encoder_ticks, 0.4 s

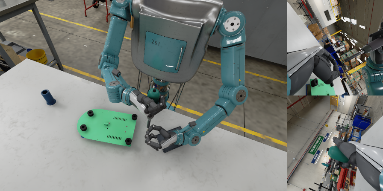R joints 42 4 -38 86 118 -34 30, 488 119 1148, -40 80 45, 88 47 -7, 0, tips 66 96 78, 21 34 83, 4 29 65. L joints 31 30 -53 73 5 41 137, 509 65 927, -6 -95 31, -100 7 2, 0, tips 18 -39 106, 19 -51 108, 6 -44 70. Torso joints 312. Base. Camera 790 129 1490, -61 -19 -77, -38 92 7
2530,2097,1616,3026,3396,1657,2393,0,66,96,78,21,34,83,4,29,65,2406,2393,1449,2874,2100,2513,3602,0,18,-39,106,19,-51,108,6,-44,70,312,0,0,2048

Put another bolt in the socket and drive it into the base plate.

2521,2093,1620,3017,3397,1648,2376,0,64,96,80,22,35,70,6,34,57,2406,2394,1449,2874,2100,2513,3601,0,18,-40,106,19,-51,108,6,-44,70,312,0,0,2048
